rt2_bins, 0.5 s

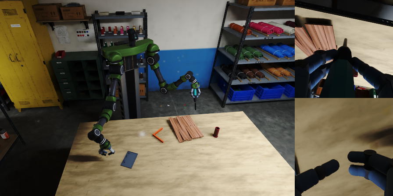R 593 -616 820, 0 0 -100, -73 -69 0, 13, tips 0 -16 130, 12 14 131, -12 14 131. L 576 414 973, 43 -31 -85, 45 89 -10, 18, tips 0 18 144, 12 -18 146, -12 -17 146. Base. Camera 1522 -848 2000, -68 47 -57, 57 82 -1

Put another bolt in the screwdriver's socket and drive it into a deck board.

0 128 128 128 128 128 128 230 128 128 128 128 128 128 128 128 128 128 128 128 128 128 128 249 128 128 128 128 128 128 128 128 127 128 128 149
